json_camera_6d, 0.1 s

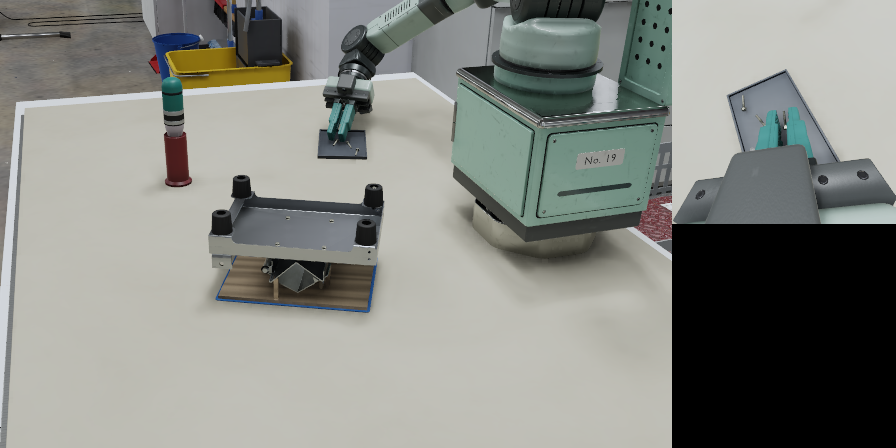R 2 -183 1630, -25 86 -44, -96 -15 25, 12. Camera 591, 2 -89 -45
{"arm": {"position": [0.002, -0.183, 1.630], "rotation": [-0.151, -0.487, -0.860, -0.956, -0.151, 0.253], "gripper": 0.012}}

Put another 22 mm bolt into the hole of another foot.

{"arm": {"position": [0.003, -0.183, 1.631], "rotation": [-0.151, -0.488, -0.860, -0.956, -0.150, 0.253], "gripper": 0.000}}
